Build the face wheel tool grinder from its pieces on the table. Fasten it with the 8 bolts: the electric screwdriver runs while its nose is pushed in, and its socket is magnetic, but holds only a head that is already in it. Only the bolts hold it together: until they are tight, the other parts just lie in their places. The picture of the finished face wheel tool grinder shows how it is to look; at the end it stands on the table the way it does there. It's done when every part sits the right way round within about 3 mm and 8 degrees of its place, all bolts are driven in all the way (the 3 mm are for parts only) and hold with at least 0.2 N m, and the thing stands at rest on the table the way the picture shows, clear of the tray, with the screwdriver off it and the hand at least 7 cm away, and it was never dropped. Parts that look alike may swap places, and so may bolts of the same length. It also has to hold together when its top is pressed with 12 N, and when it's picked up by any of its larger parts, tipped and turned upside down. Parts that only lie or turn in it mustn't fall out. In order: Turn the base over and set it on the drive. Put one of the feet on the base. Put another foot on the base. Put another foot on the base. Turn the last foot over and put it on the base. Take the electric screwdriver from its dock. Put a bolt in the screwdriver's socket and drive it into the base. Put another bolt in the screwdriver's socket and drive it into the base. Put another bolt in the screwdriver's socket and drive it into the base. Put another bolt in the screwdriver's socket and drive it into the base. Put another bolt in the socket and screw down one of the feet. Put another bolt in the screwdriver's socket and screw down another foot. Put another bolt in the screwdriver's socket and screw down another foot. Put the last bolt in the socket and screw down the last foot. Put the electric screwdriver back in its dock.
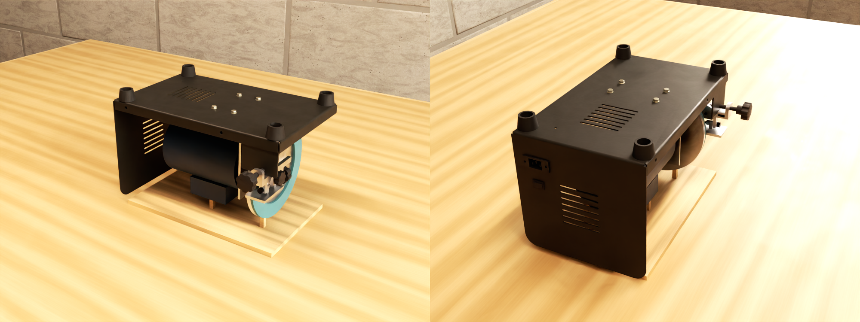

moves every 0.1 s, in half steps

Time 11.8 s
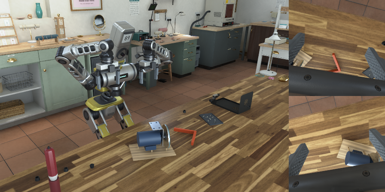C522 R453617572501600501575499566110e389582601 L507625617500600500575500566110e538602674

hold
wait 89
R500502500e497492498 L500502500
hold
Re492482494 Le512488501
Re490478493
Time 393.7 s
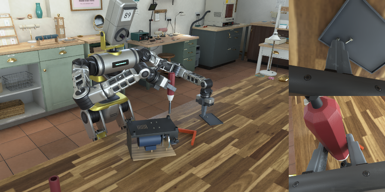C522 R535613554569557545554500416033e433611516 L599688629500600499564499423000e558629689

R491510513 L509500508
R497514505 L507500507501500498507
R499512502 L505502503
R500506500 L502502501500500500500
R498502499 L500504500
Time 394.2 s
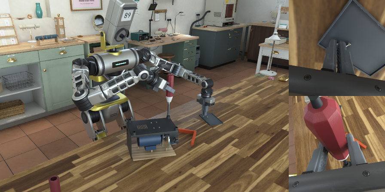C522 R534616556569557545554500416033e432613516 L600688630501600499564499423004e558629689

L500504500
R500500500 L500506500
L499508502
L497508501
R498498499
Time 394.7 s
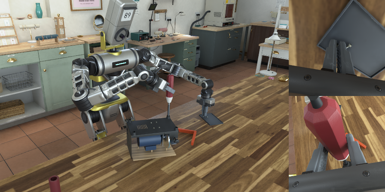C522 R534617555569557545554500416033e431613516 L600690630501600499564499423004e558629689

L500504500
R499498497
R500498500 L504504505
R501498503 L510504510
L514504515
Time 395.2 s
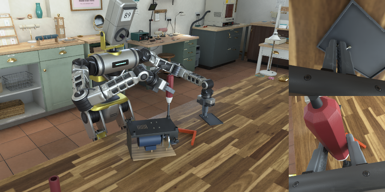C522 R534617555569557545554500416033e431613516 L601690631500600499564499423004e558629689

R497500501 L514504515
R498500499
R501500498 L504504505502500501504
L500500500
L497492498
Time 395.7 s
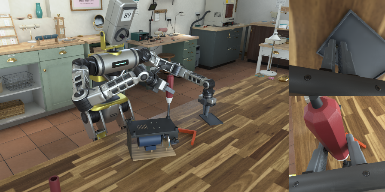C522 R534617555569557545554500416033e431613516 L603690633500600500564500423007e558629689

L491486492
L486486488498498499504
R500500500 L485490487
L485494490500500500500
L490498493
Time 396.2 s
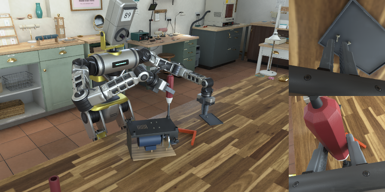C522 R534617555569557545554500416033e431613516 L600687630500600499564499424011e558628690

hold
L500498500
hold
hold
L500500500
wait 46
L503500502500498500497
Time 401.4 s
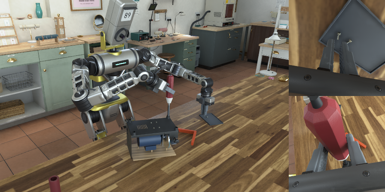C522 R534617555569557545554500416033e431613516 L599687630500600499564499424011e558628690

R501496503 L507502507500492500507
L510504510500490500507
L511504512502490501507
R500500500 L510504510502490501500
R498502499 L509502508500490500497
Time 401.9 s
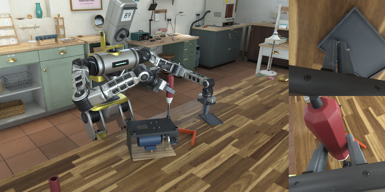C522 R535617556569557545554500416033e432613516 L602688632499600500571500430000e558628689

R498504499 L507502505
L502502504501498498507
L500504500
R498504499 L500506500500500500500
L500506500
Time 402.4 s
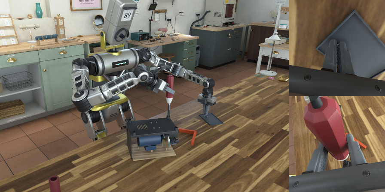C522 R534618555570556545554500416033e431614516 L603689633500600500572500431004e558628689

R499504497 L499508502
L500508500
R502504501 L500506500
R501504503 L500506500
R499502502
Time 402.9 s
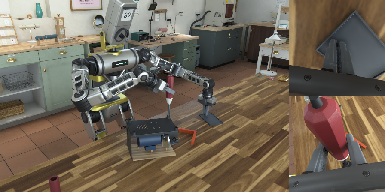C522 R534618555570556545554500416033e431614516 L603690633500600500572500431004e558629689

R498502499 L502506497
R501504498 L508506491
L513506487
R503500502 L515506489
R501500503 L514504497
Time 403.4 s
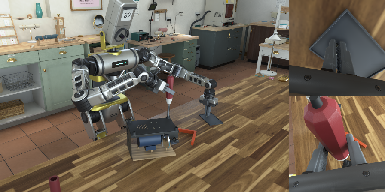C522 R534618555569557545554500416033e431614516 L605690631500600500572500431004e559630686

R499500502 L514504507
R498500499 L514504515
R500500500 L516504516
R503500499500500500500 L514504515
L513506513
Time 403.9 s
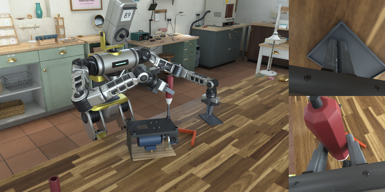C522 R534618555569556545554500416033e431614516 L609690634500600500572500431005e559629686

L509506511
R502500501
L502502501500500500504
L498496499
L495490494
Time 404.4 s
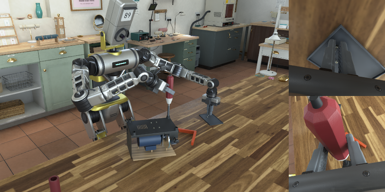C522 R534618555569557545554500416033e431614516 L610690635500600500572500431007e559629686

L489486488
L486488485500500500504
L486492485
L490494490
hold
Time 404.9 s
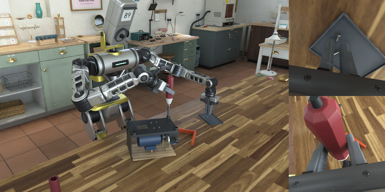C522 R534618555569557545554500416033e431614516 L607687632500600500572500431011e559629686

hold
L500500500
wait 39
R500502500
R500506500
R500510500
R501514498
hold
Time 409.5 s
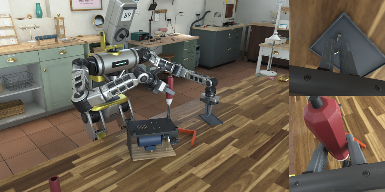C522 R534619555569556545554500416033e431614516 L607687632500600500572500431011e559629686

R503512499
hold
hold
R500510500
hold
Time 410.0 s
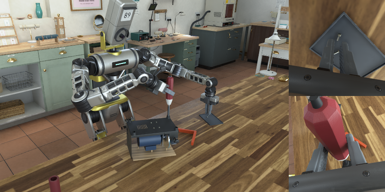C522 R534619555569556545554500416033e431615516 L607687632500600500572500431011e559629686

hold
hold
hold
R503510499
hold
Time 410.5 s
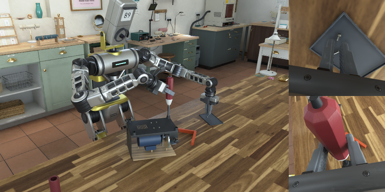C522 R534620555570556545554500416033e430615516 L606687632500600500572500431011e559629686

R502510501
hold
hold
hold
hold
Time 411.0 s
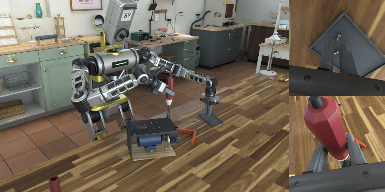C522 R534620555570556545554500416033e430615516 L607687632500600500572500431011e559629686

hold
hold
hold
L500506500
R503510499 L500516500
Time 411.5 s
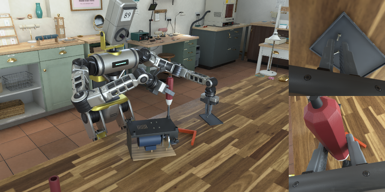C522 R534620555570556545554500416033e430615516 L607687632500600500572500431011e559629686

L500522500500502500500
L501522498
R500510500 L501516498500502500500
L501508498500502500497
L502502501500500500507
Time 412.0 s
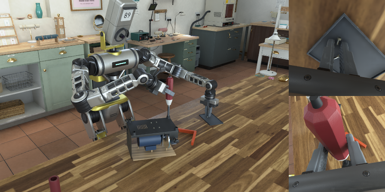C522 R534620555570556545554500416033e430615516 L607691632500600500571500430007e559630685

L502502501500500500497
R502510501 L500504500502500501497
L501502498500500500497
L500502500500500500500
R503510499
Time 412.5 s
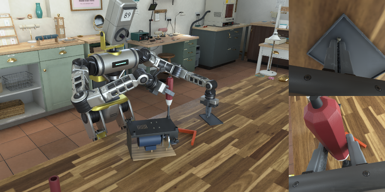C522 R534620555570556545554500416033e430615516 L607691632500600500571500430002e559630685

L500502500500500500507
hold
R502510501
hold
hold
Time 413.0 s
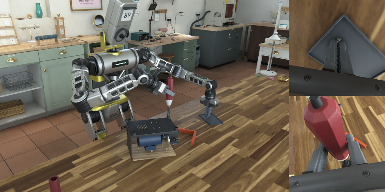C522 R534620555570556545554500416033e430615516 L607691632500600500571500430002e559630685

hold
L498484496501502498500
L494454491501506496500
L481438475500516486500
L459444450499532470500
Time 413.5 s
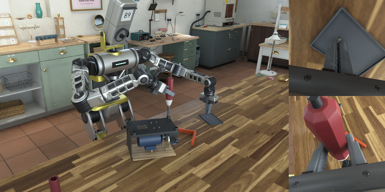C522 R534620555569556545554500416033e430615516 L605683629505600500567496426002e559628688

L443454432500544461500
L437458423499548458500
L437460418499546456500
L438464417499546451500
L438466417499544448500
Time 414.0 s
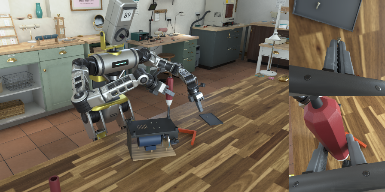C522 R534620555570556545554500416033e430615516 L588672609543590490525477406002e559629687

L438466417500540447500
L437466418500538444500
L437466418500536444500
L436468417500536444500
L432468415499536441500
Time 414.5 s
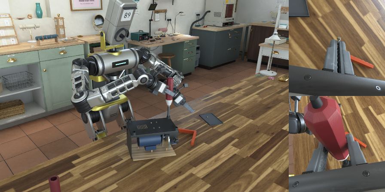C522 R534620555570556545554500416033e430615516 L571663588574559468478476405002e557640672

L429468415499536441500
L429468415498534443500
L440466418498532446500
L456468419498530453500
L484474435500520468500
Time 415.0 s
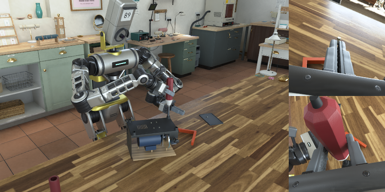C522 R534620555570556545554500416033e430615516 L554654566581518444443496418002e553646655

L511482456500510486500
L520490477
hold
hold
hold
hold
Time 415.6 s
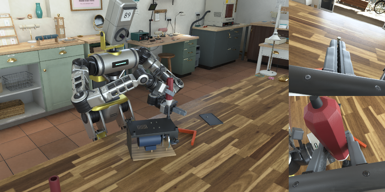C522 R534620555570556545554500416033e430615516 L556652560579513440440499420002e554644652

hold
hold
hold
L501500498
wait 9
R502488501
R504458501
